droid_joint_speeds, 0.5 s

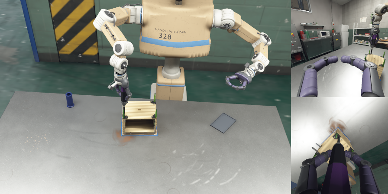R joints 114 24 -126 76 -70 33 -89, 450 -274 282, -9 7 -99, -65 -76 1, 27, tips 0 -26 146, 0 18 146. L joints -19 57 8 119 -17 19 144, 422 280 360, 71 -71 0, -71 -71 1, 5, tips 0 11 130, 0 -11 131. Torso joints 580. Base. Camera 1726 -138 1416, -75 -1 -66, -4 100 3

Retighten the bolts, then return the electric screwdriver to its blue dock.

[-0.03, 0.01, 0.00, 0.01, 0.02, -0.03, 0.01, 0.91, 0.000, 0.000, 0.000, 0.000, 0.002, 0.000, 0.01, 0.00, -0.01, 0.00, 0.00, 0.00, 0.00, 0.96, 0.000, 0.000, 0.000, 0.000, 0.000, 0.000, 0.000, 0.000, 0.000, 0.000]
